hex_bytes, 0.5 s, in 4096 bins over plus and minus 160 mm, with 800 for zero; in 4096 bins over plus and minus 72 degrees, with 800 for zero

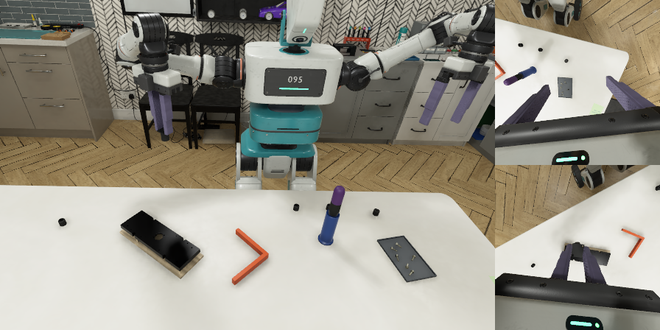R -221 403 732, 0 100 0, 83 0 -55, 25. L 569 361 759, -9 99 -8, 92 12 38, 128. Base. Camera 718, 2 58 81, 100 -4 0

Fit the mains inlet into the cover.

800800800800800800FF290591ABDA8EB884747000800800800
